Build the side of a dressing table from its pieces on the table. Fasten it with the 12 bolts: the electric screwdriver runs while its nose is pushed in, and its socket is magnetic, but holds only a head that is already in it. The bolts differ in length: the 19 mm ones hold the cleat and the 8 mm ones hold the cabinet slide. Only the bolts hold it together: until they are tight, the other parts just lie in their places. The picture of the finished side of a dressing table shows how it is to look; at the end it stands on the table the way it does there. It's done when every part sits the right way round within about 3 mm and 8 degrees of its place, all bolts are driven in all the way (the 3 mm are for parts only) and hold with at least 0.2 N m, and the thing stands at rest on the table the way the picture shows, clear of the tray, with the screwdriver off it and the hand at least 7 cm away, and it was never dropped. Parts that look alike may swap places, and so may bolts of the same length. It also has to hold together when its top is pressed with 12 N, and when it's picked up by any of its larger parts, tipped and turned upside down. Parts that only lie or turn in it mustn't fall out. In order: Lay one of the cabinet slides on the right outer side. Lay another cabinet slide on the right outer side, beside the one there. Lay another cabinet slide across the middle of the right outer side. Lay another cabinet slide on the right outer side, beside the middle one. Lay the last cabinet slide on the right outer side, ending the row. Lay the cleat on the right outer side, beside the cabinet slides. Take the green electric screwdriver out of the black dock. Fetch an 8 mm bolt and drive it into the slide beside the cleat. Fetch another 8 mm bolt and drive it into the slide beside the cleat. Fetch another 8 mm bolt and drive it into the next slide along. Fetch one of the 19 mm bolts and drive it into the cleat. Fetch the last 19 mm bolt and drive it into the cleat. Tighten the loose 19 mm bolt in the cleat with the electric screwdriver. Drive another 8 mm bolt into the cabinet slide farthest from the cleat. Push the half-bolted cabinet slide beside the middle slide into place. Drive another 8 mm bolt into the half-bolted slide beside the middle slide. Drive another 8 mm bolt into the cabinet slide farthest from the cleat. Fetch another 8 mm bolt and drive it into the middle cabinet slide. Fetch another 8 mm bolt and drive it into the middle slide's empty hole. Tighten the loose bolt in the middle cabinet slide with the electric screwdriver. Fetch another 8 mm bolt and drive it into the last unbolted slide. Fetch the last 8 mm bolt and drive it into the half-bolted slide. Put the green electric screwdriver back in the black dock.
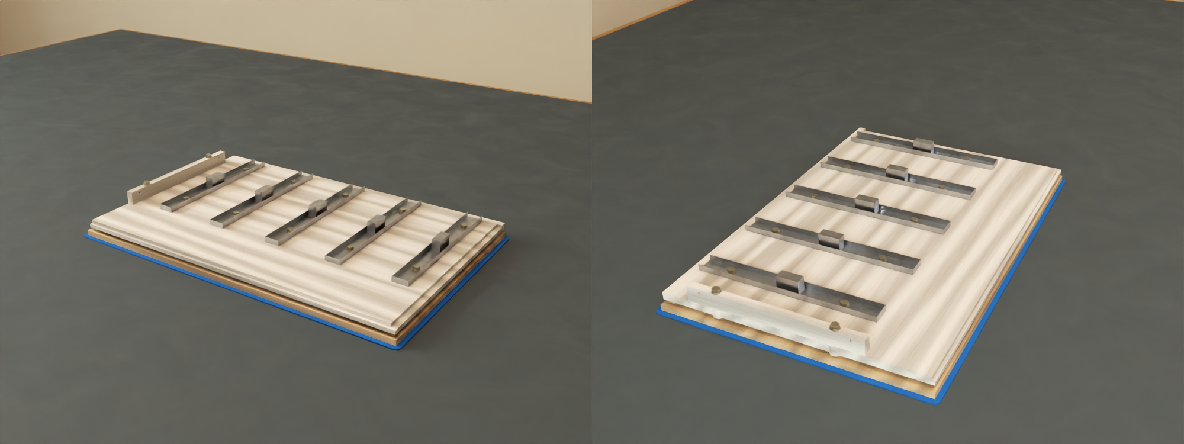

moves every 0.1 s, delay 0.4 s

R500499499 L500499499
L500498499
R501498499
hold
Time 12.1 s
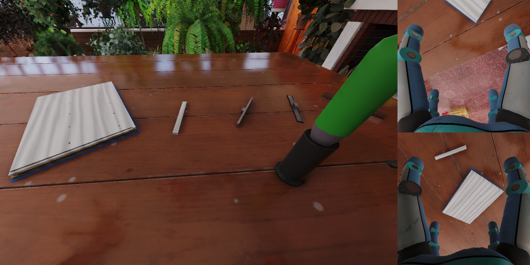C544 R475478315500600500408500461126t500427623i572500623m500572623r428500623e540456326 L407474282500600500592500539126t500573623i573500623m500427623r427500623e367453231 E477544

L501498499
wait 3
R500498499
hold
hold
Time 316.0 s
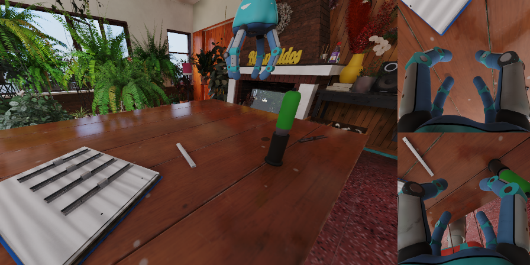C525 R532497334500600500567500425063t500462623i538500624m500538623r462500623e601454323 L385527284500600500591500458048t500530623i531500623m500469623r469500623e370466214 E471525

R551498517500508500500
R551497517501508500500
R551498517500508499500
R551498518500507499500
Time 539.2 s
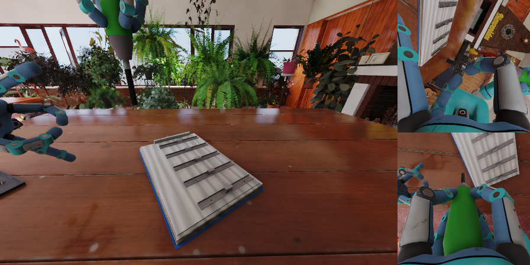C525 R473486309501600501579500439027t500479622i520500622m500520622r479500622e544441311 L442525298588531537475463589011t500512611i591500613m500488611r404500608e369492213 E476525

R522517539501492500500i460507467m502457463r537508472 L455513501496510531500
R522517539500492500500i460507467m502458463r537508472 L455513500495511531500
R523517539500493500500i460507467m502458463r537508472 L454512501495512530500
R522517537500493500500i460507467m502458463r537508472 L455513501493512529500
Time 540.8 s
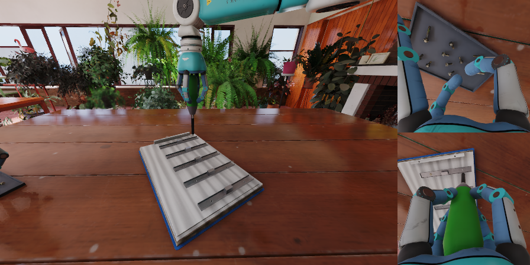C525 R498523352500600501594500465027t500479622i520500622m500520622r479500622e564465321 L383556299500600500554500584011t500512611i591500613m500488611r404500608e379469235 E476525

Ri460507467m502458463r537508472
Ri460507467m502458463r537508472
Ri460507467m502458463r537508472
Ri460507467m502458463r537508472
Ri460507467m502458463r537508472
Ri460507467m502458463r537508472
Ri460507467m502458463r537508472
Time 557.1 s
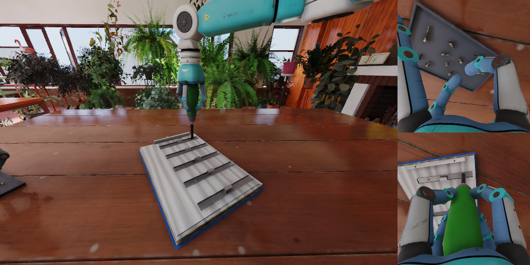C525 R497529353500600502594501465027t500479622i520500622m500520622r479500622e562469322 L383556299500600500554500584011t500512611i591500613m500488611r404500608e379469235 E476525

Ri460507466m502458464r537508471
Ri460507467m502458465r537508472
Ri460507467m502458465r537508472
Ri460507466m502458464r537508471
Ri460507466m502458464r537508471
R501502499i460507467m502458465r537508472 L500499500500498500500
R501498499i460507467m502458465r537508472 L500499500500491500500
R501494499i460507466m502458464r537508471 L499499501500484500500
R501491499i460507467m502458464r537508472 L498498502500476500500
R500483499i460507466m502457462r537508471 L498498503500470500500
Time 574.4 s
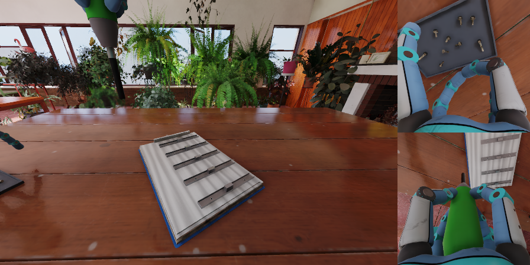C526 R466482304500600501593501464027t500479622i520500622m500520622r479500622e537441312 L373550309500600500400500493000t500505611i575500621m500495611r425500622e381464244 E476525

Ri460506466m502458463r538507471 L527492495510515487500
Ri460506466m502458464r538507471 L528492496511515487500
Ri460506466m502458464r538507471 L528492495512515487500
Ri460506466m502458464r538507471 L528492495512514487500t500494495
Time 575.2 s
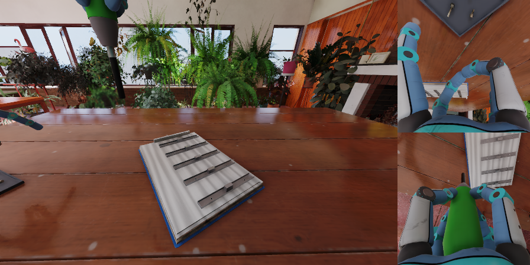C526 R466482304500600501593500464027t500479622i520500622m500520622r479500622e537441312 L393539307536592516410530533000t500505611i575500621m500495611r425500622e371463231 E476525

Ri460506466m502458464r538507471 L528493495515511489500
Ri460506466m502458463r538507471 L527493496516510489500
Ri460506466m502458463r538507471 L528493496518510489500
Ri460506466m502458464r538507471 L528493495518510489500
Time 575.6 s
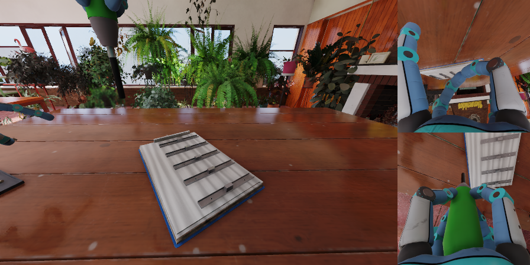C526 R466482304500600501593500464027t500479622i520500622m500520622r479500622e537441312 L406535305556579525426535557000t500505611i575500621m500495611r425500622e367468224 E476525

Ri460506466m502458464r538507471 L528493495518509490500
Ri460506466m502458464r538507471 L528493495519507490500
Ri460506466m502458463r538507471 L528493496520506490500
Ri460506466m502458463r538507471 L529493496520506490500
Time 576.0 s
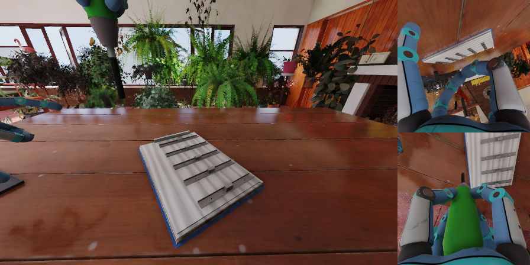C526 R466482304500600501593500464027t500479622i520500622m500520622r479500622e537441312 L419532304573561531442530576000t500505611i575500621m500495611r425500622e364477219 E476525

Ri460506466m502458464r538507471 L529494495520505491500
Ri460506466m502458464r538507471 L528494495520504491500
Ri460506466m502458464r538507471 L527493496520503491500
Ri460506466m502458463r538507470 L527493497520502491500
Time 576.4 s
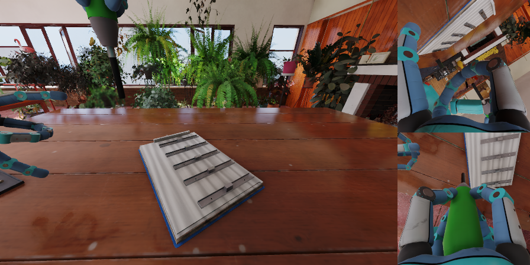C526 R466482304500600501593500464027t500479622i520500622m500520622r479500622e537441312 L431529302584539537455513588000t500505611i575500621m500495611r425500622e364490216 E476525

Ri460506466m502458463r538507470 L526494498518501492500
Ri460506466m502458464r538507471 L524495500513501494500
Ri460506466m502458464r538507471 L524496503508500497500
Ri460506466m502458464r538507471 L525496506504500499500
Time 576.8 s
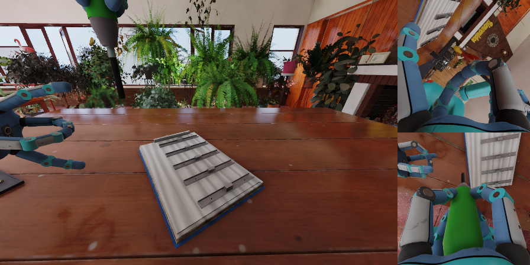C526 R466482304500600501593500464027t500479622i520500622m500520622r479500622e537441312 L444526301591515539462492592000t500505611i575500621m500495611r425500622e368506214 E476525

Ri460506466m502458463r538507470 L525496508
Ri460506466m502458463r538507470 L520497508
Ri460506466m502458464r538507471 L514498505
Ri460506466m502458464r538507471 L507497502
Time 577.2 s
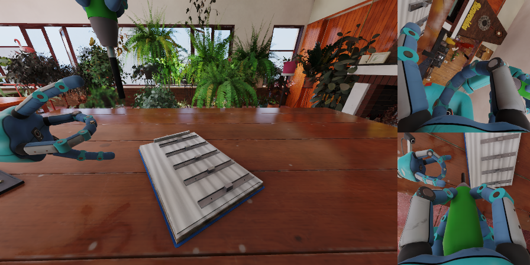C526 R466482304500600501593500464027t500479622i520500622m500520622r479500622e537441312 L455524301592499540461476589000t500505611i575500621m500495611r425500622e375518215 E476525

Ri460506466m502458464r538507471
Ri460506466m502458464r538507471 L501499499
Ri460506466m502458463r538507470
Ri460506466m502458463r538507470
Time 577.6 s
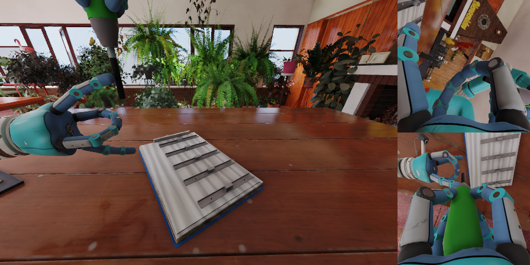C526 R466482304500600501593500464027t500479622i520500622m500520622r479500622e537441312 L463524304592498539461475589000t500505611i575500621m500495611r425500622e379519220 E476525

Ri460506466m502458464r538507471
Ri460506466m502458464r538507471
Ri460506466m502458464r538507471
Ri460506466m502458464r538507471
Ri460506466m502458463r538507470
Ri460506466m502458463r538507470 Lm500511490
Ri460506466m502458464r538507471
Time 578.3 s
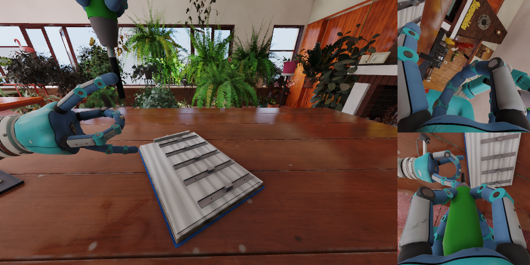C526 R466482304500600501593500464027t500479622i520500622m500520622r479500622e537441312 L464524305592498539461475589000t500505611i575500621m500495611r425500622e379519221 E476525

Ri460506466m502458464r538507471
Ri460506466m502458464r538507471
Ri460506466m502458464r538507471
Ri460506466m502458464r538507471
Ri460506466m502458463r538507470
Ri460506466m502458463r538507470
Ri460506466m502458464r538507471
Ri460506466m502458464r538507471
Ri460506466m502458464r538507471
Ri460506466m502458464r538507471
Ri460506466m502458464r538507471
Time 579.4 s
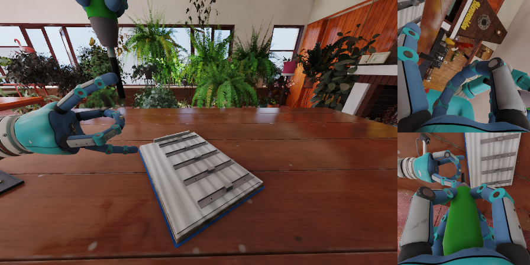C526 R466482304500600501593500464027t500479622i520500622m500520622r479500622e537441312 L464524305592498539461475589000t500505611i575500621m500495611r425500622e379519221 E476525

Ri460506466m502458464r538507471
Ri460506466m502458464r538507471
Ri460506466m502458464r538507471
Ri460506466m502458464r538507471
Ri460506466m502458464r538507471
Ri460506466m502458464r538507471
Ri460506466m502458464r538507471
Ri460506466m502458464r538507471
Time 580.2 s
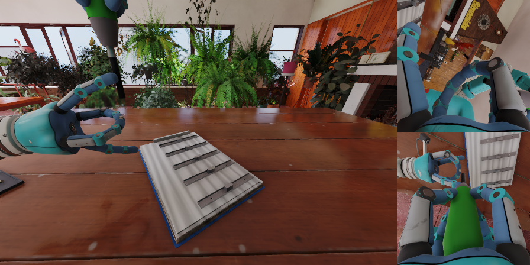C526 R466482304500600501593500464027t500479622i520500622m500520622r479500622e537441312 L464524305592498539461475589000t500505611i575500621m500495611r425500622e379519221 E476525

Ri460506466m502458464r538507471
Ri460506466m502458463r538507470
Ri460506466m502458463r538507470
Ri460506466m502458464r538507471
Ri460506466m502458464r538507471
Ri460506466m502458464r538507471
Ri460506466m502458464r538507471
Ri460506466m502458464r538507471
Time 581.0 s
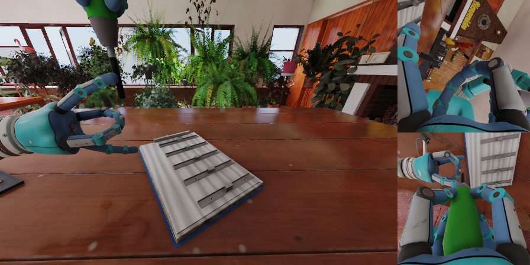C526 R466482304500600501593500464027t500479622i520500622m500520622r479500622e537441312 L464524305592498539461475589000t500505611i575500621m500495611r425500622e379519221 E476525

R500497499500497500500i460506466m502458464r538507471 L500496499
R501498499500490500500i460506466m502458464r538507471 L500492499
R501498499500484500500i460506466m502458464r538507471 L500489499
R501498499500480500500i460506466m502458464r538507471 L501489499
R500498499500480500500i460506466m502458464r538507471 L501491499
R500497499501484500500i460506466m502458464r538507471
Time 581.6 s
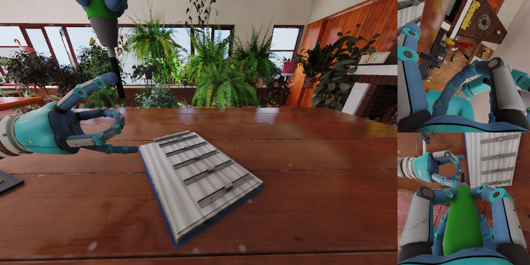C526 R466482304500600501594500465027t500479622i520500622m500520622r479500622e537441312 L464523305592498539462475589000t500505611i575500621m500495611r425500622e379519221 E476525

R501497499501490500500i460506466m502458464r538507471 L500498499
R501498499500495500500i460506466m502458464r538507471
Ri460506466m502458464r538507471
Ri460506466m502458464r538507471
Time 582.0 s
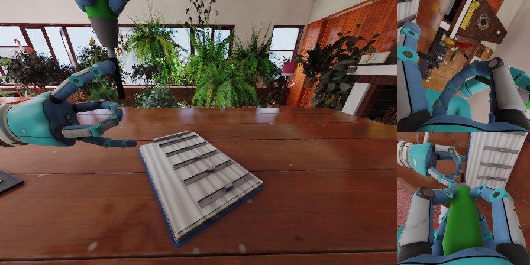C526 R466482304500600501600500492027t500479622i520500622m500520622r479500622e537443313 L464519305592498539461475589000t500505611i575500621m500495611r425500622e378517222 E476525

Ri460506466m502458464r538507471
Ri460506466m502458464r538507471
Ri460506466m502458464r538507471
Ri460506466m502458464r538507471
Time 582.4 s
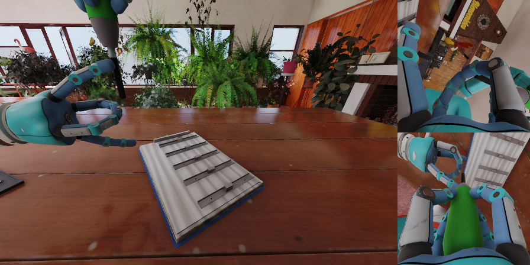C526 R466482304500600501600500502027t500479622i520500622m500520622r479500622e537443313 L464519305592498539461475589000t500505611i575500621m500495611r425500622e377517222 E476525

Ri460506466m502458464r538507471
Ri460506466m502458464r538507471
Ri460506466m502458464r538507471
Ri460506466m502458464r538507471
Ri460506466m502458464r538507471
Ri460506466m502458464r538507471
Ri460506466m502458464r538507471
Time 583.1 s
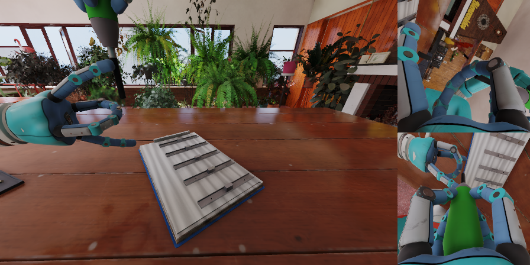C526 R466482304500600501600500502027t500479622i520500622m500520622r479500622e537443313 L464519305592498539461475589000t500505611i575500621m500495611r425500622e378517221 E476525

Ri460506466m502458464r538507471
Ri460506466m502458464r538507471
Ri460506466m502458464r538507471
Ri460506466m502458464r538507471
Ri460506466m502458464r538507471
Ri460506466m502458464r538507471
Ri460506466m502458464r538507471
Ri460506466m502458464r538507471
Ri460506466m502458464r538507471
Ri460506466m502458464r538507471
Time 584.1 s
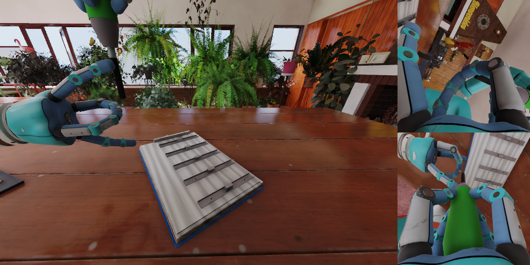C526 R466482304500600501600500502027t500479622i520500622m500520622r479500622e537443313 L464519305592498539461475589000t500505611i575500621m500495611r425500622e378517222 E476525

Ri460506466m502458464r538507471
Ri460506466m502458464r538507471
Ri460506466m502458464r538507470
Ri460506466m502458464r538507470
Ri460506466m502458464r538507471
Ri460506466m502458464r538507471
Ri460506466m502458464r538507471
Ri460506466m502458464r538507470
Ri460506466m502458464r538507470
Ri460506466m502458464r538507470
Ri460506466m502458464r538507471
Ri460506466m502458464r538507471
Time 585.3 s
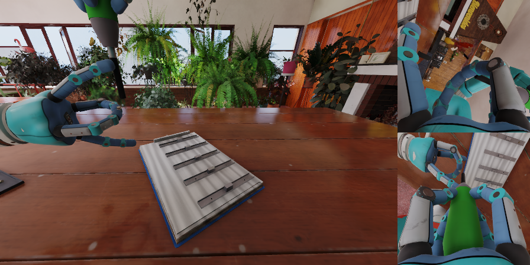C526 R466482304500600501600500502027t500479622i520500622m500520622r479500622e537443313 L464519305592498539461475589000t500505611i575500621m500495611r425500622e378517222 E476525

Ri460506466m502458464r538507470
Ri460506466m502458464r538507470
Ri460506466m502458464r538507470
Ri460506466m502458464r538507470
Ri460506466m502458464r538507470
Ri460506466m502458464r538507470 L501497499
Ri460506466m502458464r538507470 L504495500
Ri460506466m502458464r538507470 L506493501
Ri460506466m502458464r538507470 L506492501
Ri460506466m502458464r538507470 L504492501
Ri460506466m502458464r538507470 L502493500
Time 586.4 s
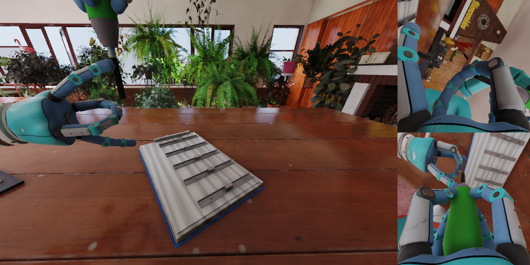C526 R466482304500600501600500502027t500479622i520500622m500520622r479500622e537443313 L464519305592498539461475589000t500505611i575500621m500495611r425500622e378517222 E476525

Ri460506466m502458464r538507470 L501494499
Ri460506466m502458464r538507470 L501495499
Ri460506466m502458464r538507470 L501497500
Ri460506466m502458464r538507470
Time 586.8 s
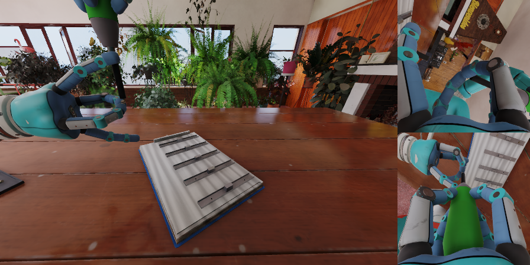C526 R466482304500600501600500502027t500479622i520500622m500520622r479500622e537443313 L466516305592498539461475589000t500505611i575500621m500495611r425500622e378515224 E476525

Ri460506466m502458464r538507470 L500497500
Ri460506466m502458464r538507470
Ri460506466m502458464r538507470 L500497499
Ri460506466m502458464r538507470
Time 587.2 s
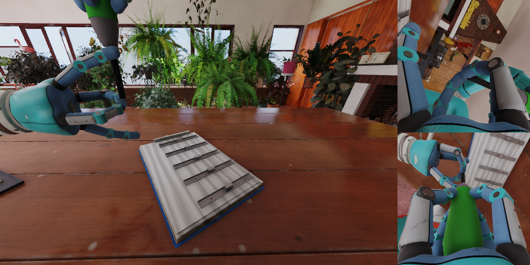C526 R466482304500600501600500502027t500479622i520500622m500520622r479500622e537443313 L466515306592498539462475589000t500505611i575500621m500495611r425500622e377514224 E476525

Ri460506466m502458464r538507470
Ri460506466m502458464r538507470
Ri460506466m502458464r538507470
Ri460506466m502458464r538507470
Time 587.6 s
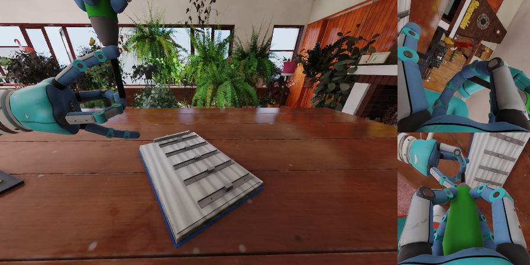C526 R466482304500600502600500502027t500479622i520500622m500520622r479500622e536443313 L466515306592498539462475589000t500505611i575500621m500495611r425500622e377514224 E476525

Ri460506466m502458464r538507470
Ri460506466m502458464r538507470
Ri460506466m502458464r538507470
Ri460506466m502458464r538507470
Ri460506466m502458464r538507470
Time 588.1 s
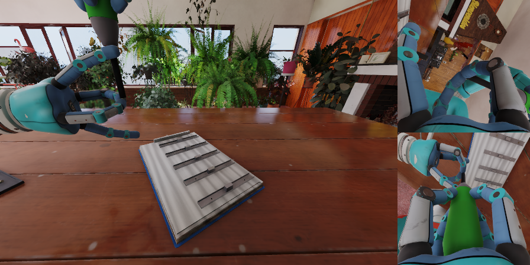C526 R466482304500600502600500502027t500479622i520500622m500520622r479500622e537443313 L466515306592498539461475589000t500505611i575500621m500495611r425500622e377514224 E476525

Ri460506466m502458464r538507470 Lt500496497m500509493
Ri460506466m502458464r538507470 L501498499t500497498m500507495
Ri460506466m502458464r538507470 L501497498t500498498i501500500m500505495r499500499
Ri460506466m502458464r538507470 Lt500498499i504500499m500504496r496500498
Ri460506466m502458464r538507470 L501498498t500499499i506500497m500504497r493500497
Ri460506466m502458465r538507470 Lt500499499i507500496m500501500r492500496
Ri460506466m502458465r538507470 Li507500496r492500496
Ri460506466m502458465r538507470 L501498499i507500496r493500496
Ri460506466m502458464r538507470 Li506500496m500500501r494500496
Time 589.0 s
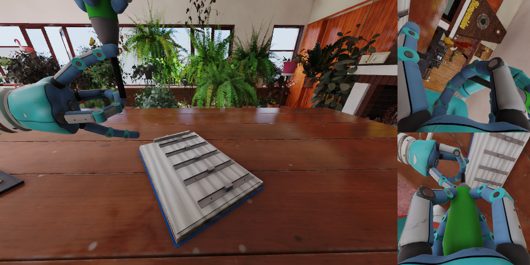C526 R466482304500600501600500502027t500479622i520500622m500520622r479500622e536443313 L466514306592498539461475589000t500505611i577500621m500496609r424500621e377514224 E476525

Ri460506466m502458465r538507470 Li505500497r494500496
Ri460506466m502458465r538507470 L501499499i504500497r495500496
Ri460506466m502458465r538507470 L501501499t500499500i503500498
Ri460506466m502458465r538507470 L500503499i503500497
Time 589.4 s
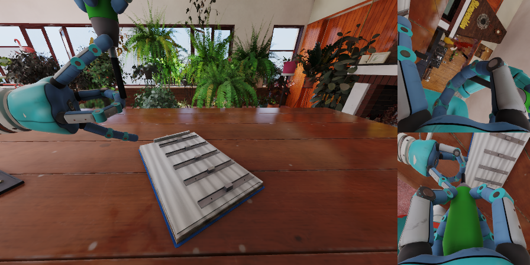C526 R466482304500600501600500502027t500479622i520500622m500520622r479500622e536443313 L466514305592498539461475589000t500505611i585500617m500496610r413500616e377514224 E476525

Ri460506466m502458464r538507470 L500504500r498500498
Ri460506466m502458464r538507470 L500504500
Ri460506466m502458465r538507470 L500506500r499500499
Ri460506466m502458464r538506470 L500506500r501500500
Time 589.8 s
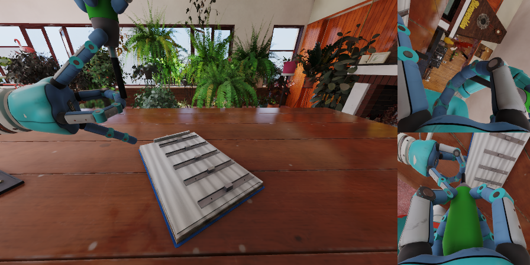C526 R466482304500600501600500502027t500479622i520500622m500520622r479500622e536443313 L466515305592498539462475589000t500505611i590500614m500496610r408500612e377514224 E476525

Ri460506466m502458464r538506470 Lr501500501
Ri460506466m502458464r538506470
Ri460506466m502458464r538506470
Ri460506466m502458464r538506470
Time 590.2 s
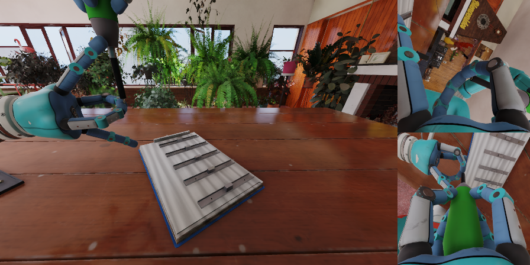C526 R466482304500600501600500502027t500479622i520500622m500520622r479500622e536443313 L466517306592498539462475589000t500505611i590500614m500496611r406500611e378516224 E476525

Ri460506466m502458464r538506470
Ri460506466m502458464r538506470
Ri460506466m502458464r538506470
Ri460506466m502458464r538506470
Ri460506466m502458464r538506470
Ri460506466m502458464r538506470
Ri460506466m502458464r538506470
Ri460506466m502458464r538506470
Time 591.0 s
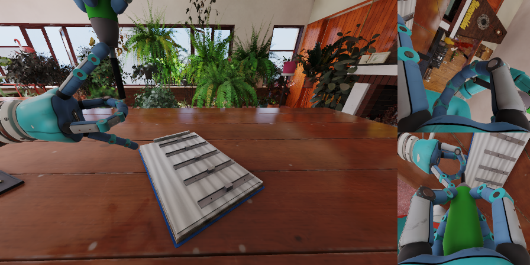C526 R466482304500600501600500502027t500479622i520500622m500520622r479500622e537443313 L466518306592498539461475589000t500505611i590500614m500496611r407500612e378516223 E476525

Ri460506466m502458464r538506470
Ri460506466m502458464r538506470
Ri460506466m502458464r538506470
Ri460506466m502458464r538506470
Ri460506466m502458464r538506470 L499499498r500500499
Ri460506466m502458464r538506470 L491498495t500501500m500499500r499500499
Ri460506466m502458464r538506470 L481498491t500504500m500495500r497500498
R500497498i460506466m502458464r538506470 L469500488501500503500t500506500m500493500r496500497
R501498499i460506466m502458464r538506470 L461502488504500507500t500505500
R504503505500503500500i460506466m502458464r538506470 L458504492509501516500
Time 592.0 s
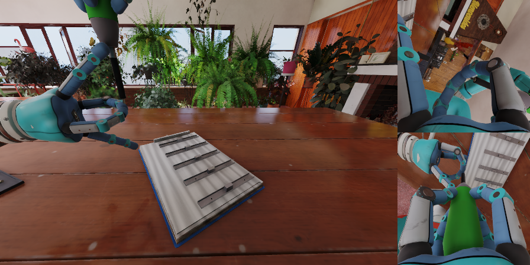C526 R466482304500600501600500502027t500479622i520500622m500520622r479500622e537443313 L466519306592498539462475589000t500505611i590500614m500496611r408500612e378516223 E476525

R508510512500506500500i460506466m502458464r538506470e510503506 L459506498513502524500
R514518520500509500500i460506466m502458464r538506470 L460507502514504528500t500501500m500499500
R517524526500512500500i460506466m502458464r538506470 L461507502514507529500
R519527529500514500500i460506466m502458464r538506470 L461508503514508528500
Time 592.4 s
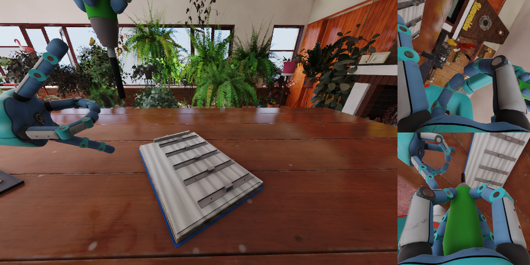C526 R466482304500600501600500502027t500479622i520500622m500520622r479500622e537443313 L453519301592502540463471588007t500510611i590500614m500490611r404500609e373513215 E476525

R520527530500514500500i460506466m502458464r538506470 L461507503514510528500
R519527528500513500500i460506466m502458464r538506470 L461507502512512528500
R517527525501512500500i460506466m502458464r538506470 L461508503511513528500
R513527518501509500500i460506466m502458464r538506470 L461509504511515527500
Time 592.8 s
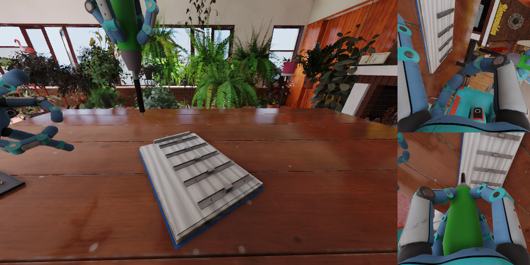C526 R471492313500600501599500488027t500479622i520500622m500520622r479500622e543448317 L435525302588530537486443581010t500512611i590500614m500489611r404500609e366501213 E476525

R508527510500505500500i460506466m502458464r538506470 L462508503510516526500
R504526504i460506466m502458464r538506470 L463508503508518525500
R502525500i460506466m502458464r538506470 L462508503507519526500
R500521499i460506466m502458464r538506470 L462508503505520525500
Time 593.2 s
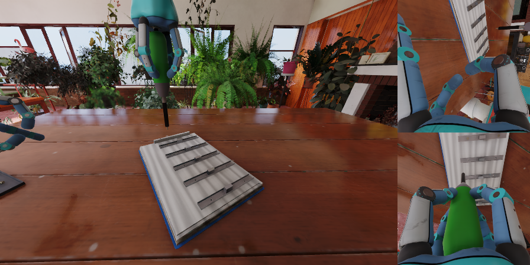C526 R479505326500600501595500469027t500479622i520500622m500520622r479500622e551455321 L417530303575559532526430567011t500512611i590500614m500488611r404500609e364492215 E476525

R500514499i460506466m502458464r538506470 L462508502504521524500
R500505499i460506466m502458464r538506470 L462508502502523524500
R501499499i460506466m502458464r538506470 L462509502501524523500
Ri460506466m502458464r538506470 L462509503499524522500
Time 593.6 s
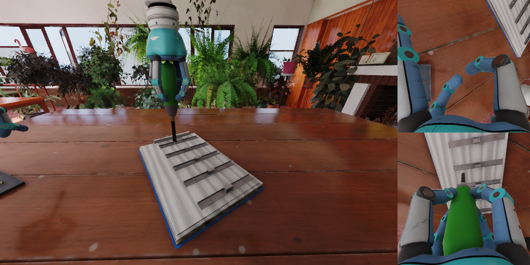C526 R481518329500600501593500464027t500479622i520500622m500520622r479500622e553462322 L399535305555580523568441545011t500512611i590500614m500488611r404500609e366486220 E476525

Ri460506466m502458464r538506470 L462510503497524521500
Ri460506466m502458464r538506470 L468510503496523519500
Ri460506466m502458464r538506470 L474512502496520516500
Ri460506466m502458464r538506470 L482519501497512510500
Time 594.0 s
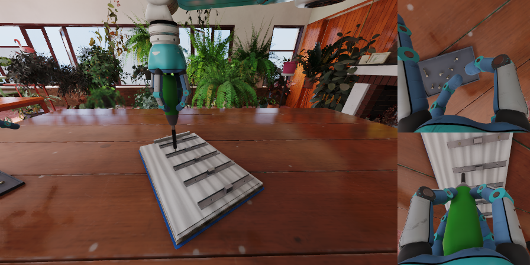C526 R481522329500600501594500465027t500479622i520500622m500519622r479500622e553464323 L381539306529595512594469514011t500512611i590500614m500488611r404500609e369483227 E476525

Ri460506466m502458464r538506470 L491525499499504504500
Ri460506466m502458464r538506470 L497523499
Ri460506466m502458464r538506470 L500516499
Ri460506466m502458464r538506470 L500508499
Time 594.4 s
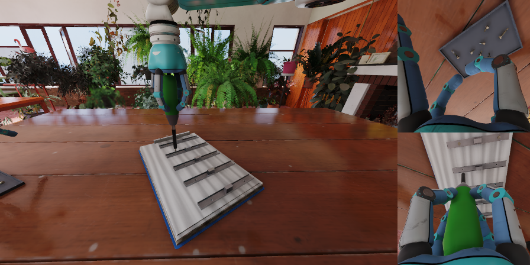C526 R481522329500600501593500465027t500479622i520500622m500520622r479500622e553464323 L366545307503600501598497481011t500512611i590500614m500488611r404500609e374482235 E476525

Ri460506466m502458464r538506470
Ri460506466m502458464r538506470
Ri460506466m502458464r538506470
Ri460506466m502458464r538506470
